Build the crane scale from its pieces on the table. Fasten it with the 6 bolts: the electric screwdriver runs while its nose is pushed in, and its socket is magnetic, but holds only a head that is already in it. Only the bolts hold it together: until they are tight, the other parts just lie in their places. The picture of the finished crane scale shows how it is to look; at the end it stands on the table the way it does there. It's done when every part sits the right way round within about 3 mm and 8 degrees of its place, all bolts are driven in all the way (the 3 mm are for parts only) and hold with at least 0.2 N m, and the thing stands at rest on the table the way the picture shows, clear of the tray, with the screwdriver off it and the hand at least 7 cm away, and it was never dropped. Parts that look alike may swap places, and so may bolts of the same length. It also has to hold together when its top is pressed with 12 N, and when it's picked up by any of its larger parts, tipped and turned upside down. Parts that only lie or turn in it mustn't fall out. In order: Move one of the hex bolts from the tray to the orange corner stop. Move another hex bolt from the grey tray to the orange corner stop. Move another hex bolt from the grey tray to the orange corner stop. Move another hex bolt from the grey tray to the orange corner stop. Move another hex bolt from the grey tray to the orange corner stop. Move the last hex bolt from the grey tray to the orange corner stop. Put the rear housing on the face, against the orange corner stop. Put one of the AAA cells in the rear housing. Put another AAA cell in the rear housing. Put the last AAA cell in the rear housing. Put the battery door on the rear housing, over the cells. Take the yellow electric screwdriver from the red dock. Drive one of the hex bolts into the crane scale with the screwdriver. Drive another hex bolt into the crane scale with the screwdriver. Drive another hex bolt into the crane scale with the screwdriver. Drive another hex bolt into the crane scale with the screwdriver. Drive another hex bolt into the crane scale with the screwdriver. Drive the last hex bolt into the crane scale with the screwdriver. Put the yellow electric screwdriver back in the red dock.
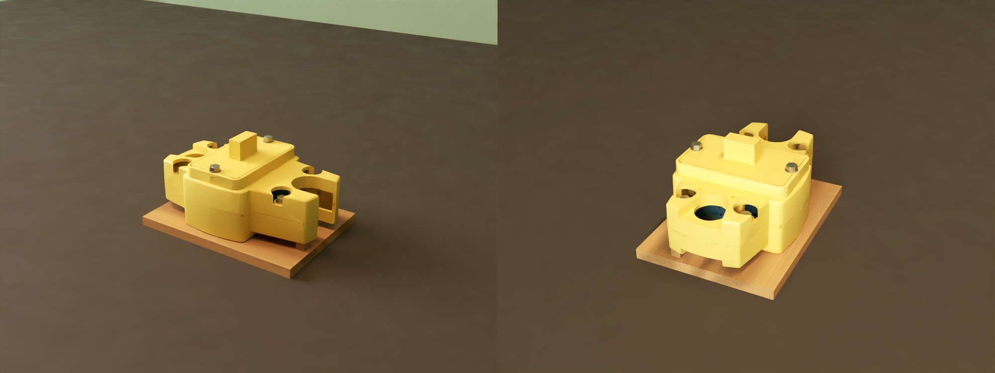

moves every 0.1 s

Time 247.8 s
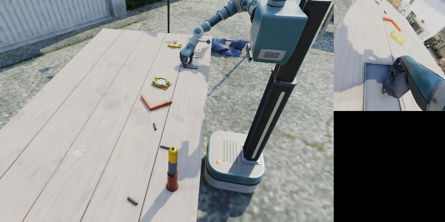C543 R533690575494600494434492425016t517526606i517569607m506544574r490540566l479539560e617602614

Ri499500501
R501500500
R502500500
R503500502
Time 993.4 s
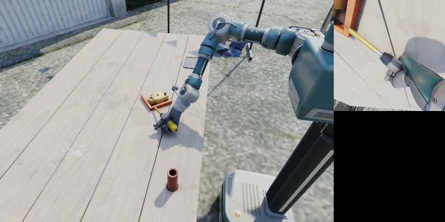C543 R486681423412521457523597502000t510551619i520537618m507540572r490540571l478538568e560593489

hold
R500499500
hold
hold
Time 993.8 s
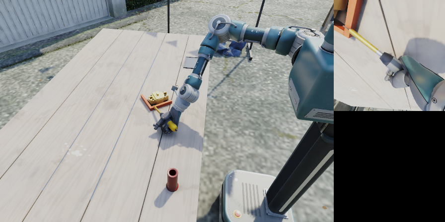C543 R486681423412521457523597501000t510551619i520537618m507540572r490540571l478538568e560593489

R501500499
hold
hold
hold
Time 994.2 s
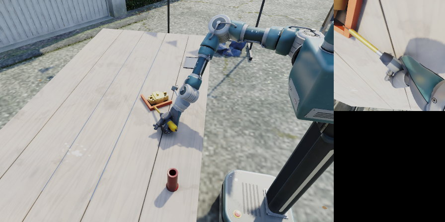C543 R486681423412521457523597501000t510551619i520537618m507540572r490540571l478538568e560593489

hold
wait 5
R500500499
hold
hold
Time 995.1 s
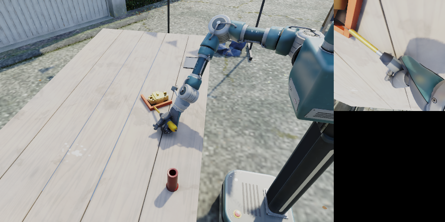C543 R485682423412521457523597501000t510551619i520537618m507540572r490540571l478538568e560593489

hold
hold
hold
hold
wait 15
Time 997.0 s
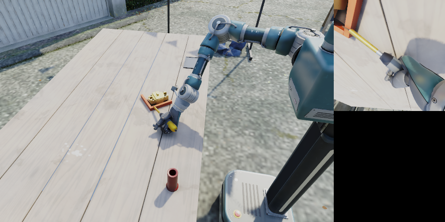C543 R485682423412521457523597502000t510551619i520537618m507540572r490540571l478538568e560593489

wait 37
R501499500
hold
hold
hold
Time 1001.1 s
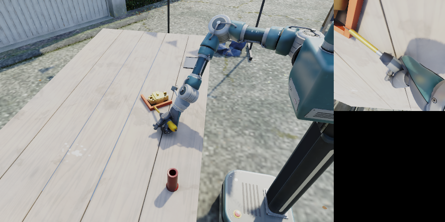C543 R485682423412521457523597502000t510551619i520537618m507540572r490540571l478538568e560593489

hold
R501500499
hold
hold
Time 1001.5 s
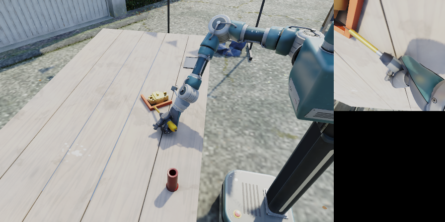C543 R485682423412522457523597502000t510551619i520537618m507540572r490540571l478538568e560593489

hold
hold
hold
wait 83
R502498499500500500500
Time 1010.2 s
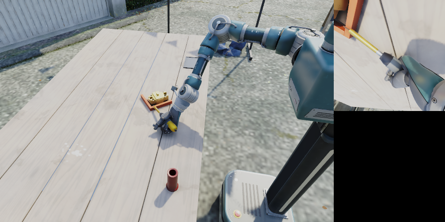C543 R485682423412522457523597502000t510551619i520537618m507540572r490540571l478538568e560593489

R502498498499500501500
R503497496498501504500
R504495494497501507500
R504493494497502509500
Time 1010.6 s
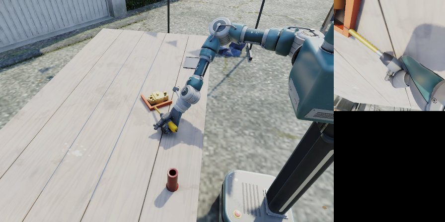C543 R486681422411516458518598499000t510551619i520537618m507540572r490540571l478538568e563598492

R502491494497502510500
R501492495497502509500
R501493496498501507500
R501496497499501504500
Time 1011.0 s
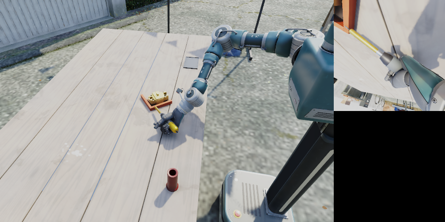C543 R486677421409503460505600495000t510551619i520537618m507540572r490540571l478538568e568607496

hold
R501499499500500501500
hold
hold
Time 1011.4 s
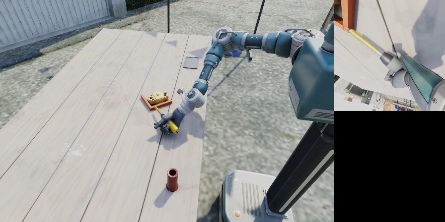C543 R486677421408500460503600494000t510551619i520537618m507540572r490540571l478538568e569609496

hold
hold
R501499499501500499500
hold
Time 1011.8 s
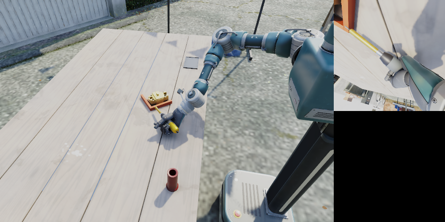C543 R486677421408501460503600494000t510551619i520537618m507540572r490540571l478538568e569609496

hold
hold
hold
hold
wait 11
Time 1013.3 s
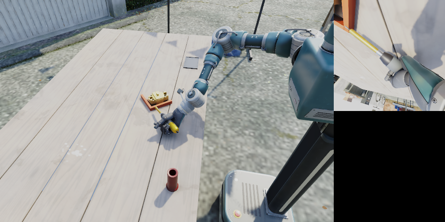C543 R486677421408501460503600495000t510551619i520537618m507540572r490540571l478538568e569609496

hold
hold
hold
hold
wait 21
